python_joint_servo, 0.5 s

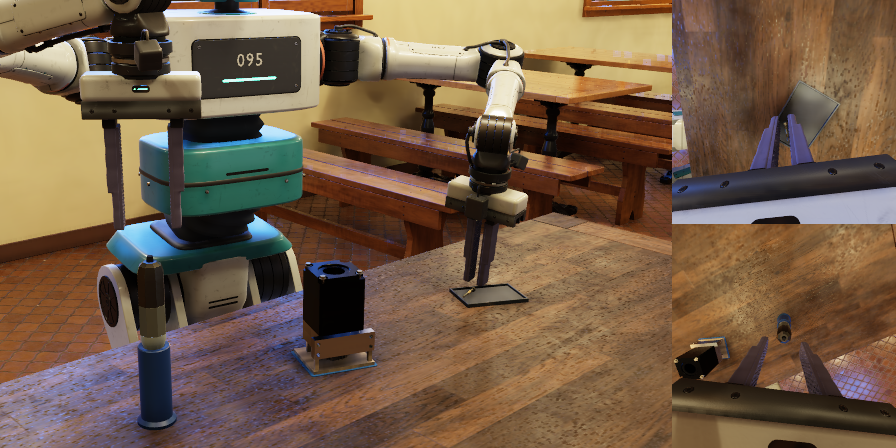R joints 108 50 -91 81 -81 104 -124, 511 -331 1024, 0 0 -100, -42 -91 0, 52. L joints 87 62 -104 109 -93 82 157, 387 315 792, -13 4 -99, 93 35 -10, 14. Torso joints 316. Base. Camera 1440 -697 1311, -79 54 -29, 56 83 2
right.servo_j([1.884, 0.875, -1.589, 1.407, -1.409, 1.819, -2.161])
right.gripper.move(0.052)
left.servo_j([1.526, 1.085, -1.815, 1.907, -1.616, 1.428, 2.747])
left.gripper.move(0.014)
torso.move(0.316)
base.move(0.000, 0.000, 0.000)

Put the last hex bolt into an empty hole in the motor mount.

left.servo_j([1.499, 1.069, -1.825, 1.893, -1.639, 1.405, 2.762])
